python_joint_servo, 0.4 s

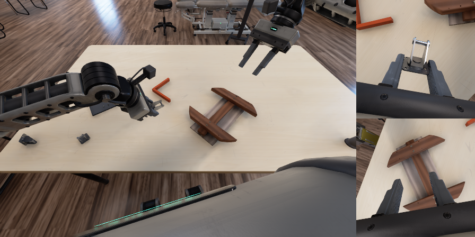R joints 93 70 -86 83 -59 99 -90, 419 -347 255, -18 47 -87, 95 31 -2, 46. L joints 70 31 -81 118 -122 72 6, 413 -4 156, 31 -39 -87, -94 -22 -24, 39. Torso joints 402. Base. Head -15 55. Camera 109 -18 504, 55 -15 -82, -26 -97 0
right.servo_j([1.620, 1.214, -1.506, 1.454, -1.038, 1.727, -1.565])
right.gripper.move(0.046)
left.servo_j([1.226, 0.546, -1.410, 2.054, -2.130, 1.250, 0.101])
left.gripper.move(0.039)
torso.move(0.402)
base.move(0.000, 0.000, 0.000)
head.move(-0.261, 0.960)

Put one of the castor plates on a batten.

right.servo_j([1.547, 1.028, -1.505, 1.439, -0.902, 1.632, -1.620])
left.servo_j([1.174, 0.337, -1.367, 2.028, -2.407, 1.356, 0.632])
left.gripper.move(0.029)
torso.move(0.404)
head.move(-0.259, 0.960)
